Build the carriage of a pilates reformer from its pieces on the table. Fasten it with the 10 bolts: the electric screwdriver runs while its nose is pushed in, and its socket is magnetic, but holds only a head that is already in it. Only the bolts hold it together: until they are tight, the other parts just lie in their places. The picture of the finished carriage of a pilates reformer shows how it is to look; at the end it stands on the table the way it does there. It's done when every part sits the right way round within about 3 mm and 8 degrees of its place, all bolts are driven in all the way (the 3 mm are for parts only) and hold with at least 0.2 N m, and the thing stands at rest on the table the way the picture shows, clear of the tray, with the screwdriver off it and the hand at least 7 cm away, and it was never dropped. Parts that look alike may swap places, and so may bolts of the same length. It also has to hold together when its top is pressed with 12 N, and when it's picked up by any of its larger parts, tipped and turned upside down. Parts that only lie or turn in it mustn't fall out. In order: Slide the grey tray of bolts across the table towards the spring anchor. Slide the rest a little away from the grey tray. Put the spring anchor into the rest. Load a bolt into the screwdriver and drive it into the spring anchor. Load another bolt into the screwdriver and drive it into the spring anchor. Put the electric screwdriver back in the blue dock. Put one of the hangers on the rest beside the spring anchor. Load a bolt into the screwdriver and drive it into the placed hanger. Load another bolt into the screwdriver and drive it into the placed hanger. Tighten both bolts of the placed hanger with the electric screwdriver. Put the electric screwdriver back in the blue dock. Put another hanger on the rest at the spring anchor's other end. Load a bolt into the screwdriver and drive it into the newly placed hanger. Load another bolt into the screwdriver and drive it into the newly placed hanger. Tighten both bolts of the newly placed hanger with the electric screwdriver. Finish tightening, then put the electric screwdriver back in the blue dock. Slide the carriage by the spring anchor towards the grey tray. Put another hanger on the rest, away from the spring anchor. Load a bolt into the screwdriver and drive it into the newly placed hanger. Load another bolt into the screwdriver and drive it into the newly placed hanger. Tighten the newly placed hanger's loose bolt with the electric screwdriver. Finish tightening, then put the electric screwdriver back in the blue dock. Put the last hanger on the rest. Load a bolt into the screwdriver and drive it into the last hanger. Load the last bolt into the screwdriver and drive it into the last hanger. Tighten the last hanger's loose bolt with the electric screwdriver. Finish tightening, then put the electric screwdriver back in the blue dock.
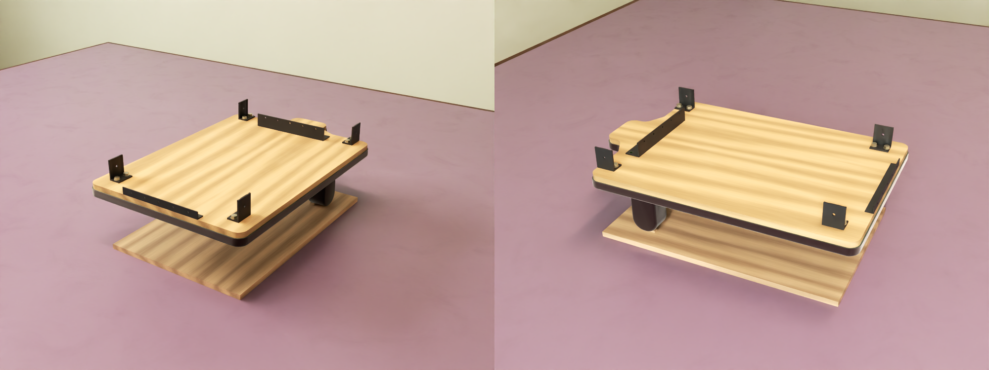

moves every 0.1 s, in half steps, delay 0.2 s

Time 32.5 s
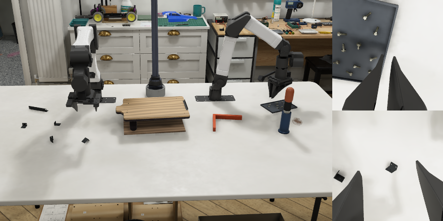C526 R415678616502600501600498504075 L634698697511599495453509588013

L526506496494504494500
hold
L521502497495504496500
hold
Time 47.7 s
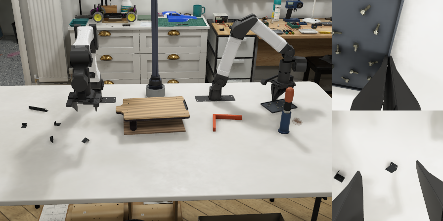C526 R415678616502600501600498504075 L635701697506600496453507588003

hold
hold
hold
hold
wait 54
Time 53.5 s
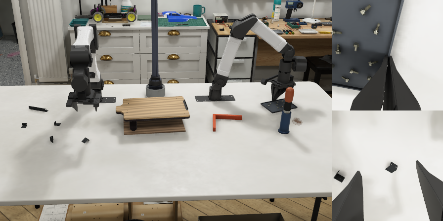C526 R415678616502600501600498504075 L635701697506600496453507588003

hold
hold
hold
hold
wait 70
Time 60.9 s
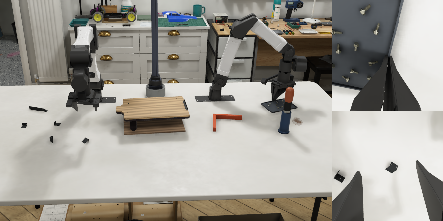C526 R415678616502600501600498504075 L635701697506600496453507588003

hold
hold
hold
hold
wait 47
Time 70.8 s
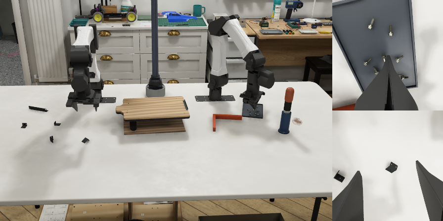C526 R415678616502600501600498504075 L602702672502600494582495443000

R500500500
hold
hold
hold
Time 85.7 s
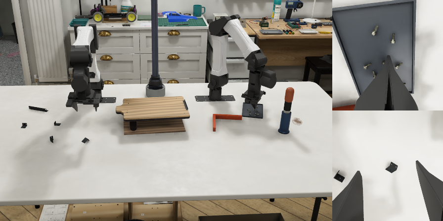C526 R415678616502600501600498504075 L605702674502600495590496456000

L550464463470466492500
L563474461470454497504
L566484458472450500500
L558500461477454504500
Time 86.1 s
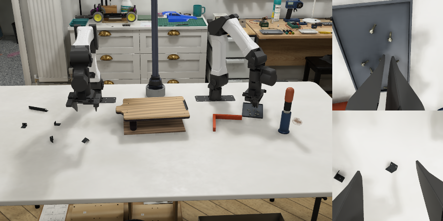C526 R415678616502600501600498504075 L606700674504599491592493461009

L538510470483464507500
L523512477488474507500
hold
hold
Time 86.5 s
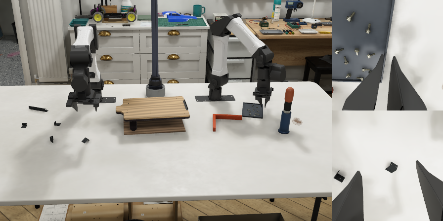C526 R415678616502600501600498504075 L614699671507598483598490481013

L515498482
hold
L516496484493496500500
hold
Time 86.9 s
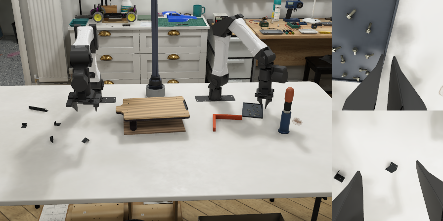C526 R415678616502600501600498504075 L614700670505598482599492487013

hold
hold
hold
L512498486
hold
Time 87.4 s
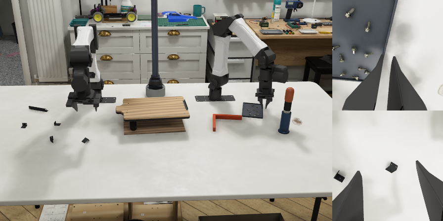C526 R415678616502600501600498504075 L615700670506598482599492487013

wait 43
L507502489496498500500
L502506492497500502500
L500506493497502502500
L501506490
hold
L500506488495502503500
L499510491496502505500
L499516491497500507500
L498520492500500507500
L499522494
L499518494
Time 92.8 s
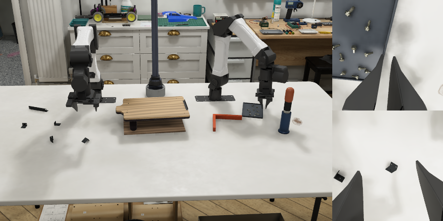C526 R415678616502600501600498504075 L614700670505598482599493487013

L500514493499500505500
L499516494500500504500
L497520495501500506500
L497522495501500506500
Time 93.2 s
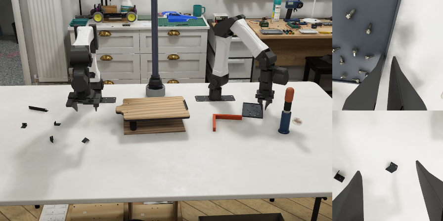C526 R415678616502600501600498504075 L614702670503598483599495487013

L498520497501500506500
L498520497501500506500
hold
L500516496
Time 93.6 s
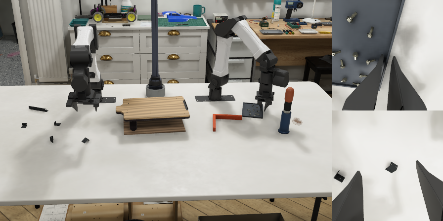C526 R415678616502600501600498504075 L613704670501599485599497486013

hold
L501506497499500503500
L502496499499500498495
L503494501
L504494500499500498497
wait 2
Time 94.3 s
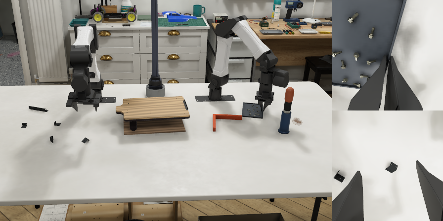C526 R415678616502600501600498504075 L614703671501599485599497487002

hold
L502496499499500498497
hold
hold
hold
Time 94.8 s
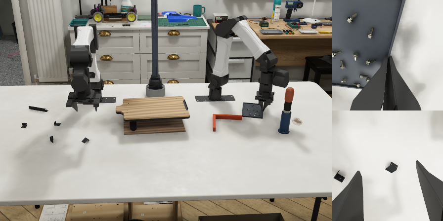C526 R415678616502600501600498504075 L613703671500599486599498486003

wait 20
L485502509502502508500
L463508520506502518500
L435510527509510527500
L407512532510520533500
L394512533509532534500
L381512531509544534500
L370514528508560533500
L363514528508570533500
L360516527506578534500
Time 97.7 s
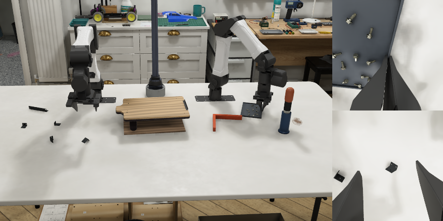C526 R415678616502600501600498504075 L610703671501599486597496475003

L361516524506580534500
L361516520504582535500
L359514514502582534500
L357514510500582535500
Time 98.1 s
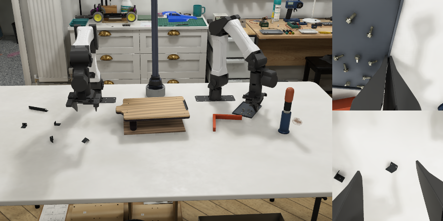C526 R415678616502600501600498504075 L604703670500599486587493451003

L355514510501580537500
L355514510501576537500
L357514513502572538500
L359514514502568538500
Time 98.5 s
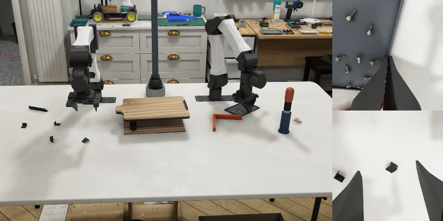C526 R415678616502600501600498504075 L594703668497599488566493425003

L362516514502564538500
L365514515502558538500
L367514514502554538500
L368514513500552539500
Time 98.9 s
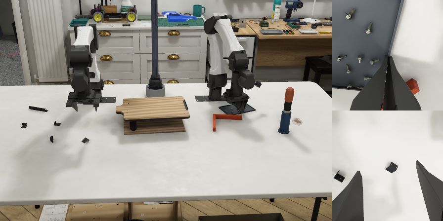C526 R415678616502600501600498504075 L585704667494599490544494410003

L373514513501548541500
L381512515502542538500
L393512515502536538500
L401512514504530537500
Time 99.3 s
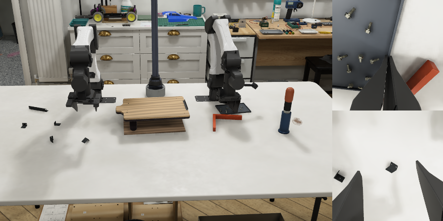C526 R415678616502600501600498504075 L577704667493599492525494403003

L411512515504524537500
L417510517
L423510515
hold
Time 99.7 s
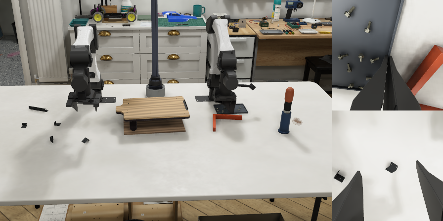C526 R415678616502600501600498504075 L573704666492600494515495401003

L430510516503512536500
L437512516502510531500
L450512518504508526500
L463512520504506519500
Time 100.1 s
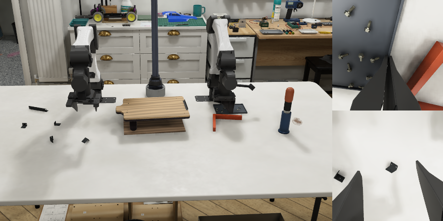C526 R415678616502600501600498504075 L572704666492599494513495401003

L475510524507504512500
L478510525506504510500
hold
hold
hold
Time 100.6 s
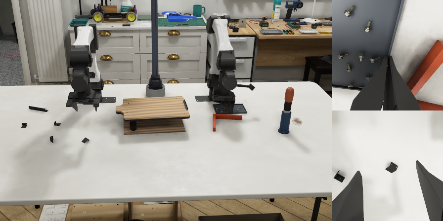C526 R415678616502600501600498504075 L572704666492599493513494401003

hold
hold
hold
hold
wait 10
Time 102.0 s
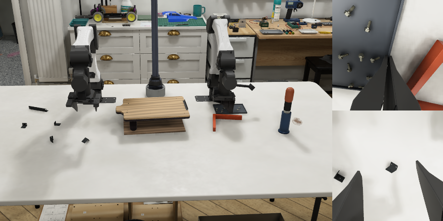C526 R415678616502600501600498504075 L572704666492599493513494401003

hold
hold
hold
hold
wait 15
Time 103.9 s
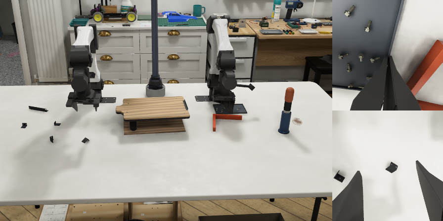C526 R415678616502600501600498504075 L572704666492599493513494401003

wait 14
L473510521508504514500
L463510513505502520500
L449510512505506527500
L429508517505510536500
L414510520507516543500
L403512525508522544500
L391512528508526544500
L377512529508528544500
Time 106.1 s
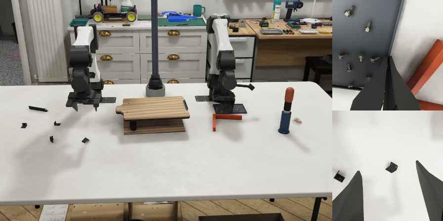C526 R415678616502600501600498504075 L571704666491599494511495401003

L368510520504532546500
L362508507500532547500
L358502496495532547500
L355496486494534548500
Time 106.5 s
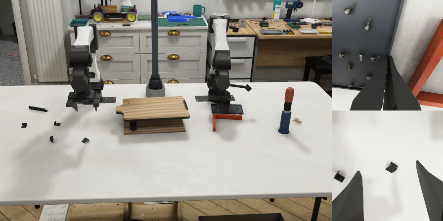C526 R415678616502600501600498504075 L564704666491599495498495400003

L353492483495534550500
L353490483495532550500
L353488483495532550500
L351488484495530550500
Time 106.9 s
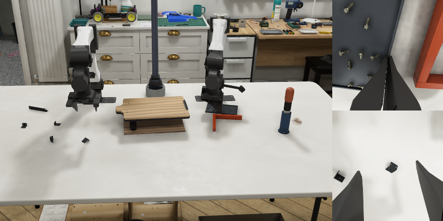C526 R415678616502600501600498504075 L557704666490599497485495401003

L354486485497528550500
L356486485497526550500
L361484485498522552500
L366484486498520552500
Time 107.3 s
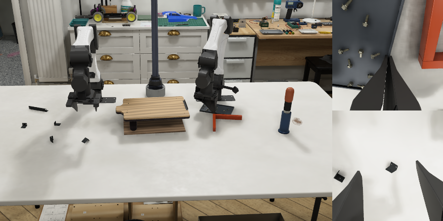C526 R415678616502600501600498504075 L549704667489599498472495404003

L372486485498516552500
L377486485500514551500
L382486482
hold
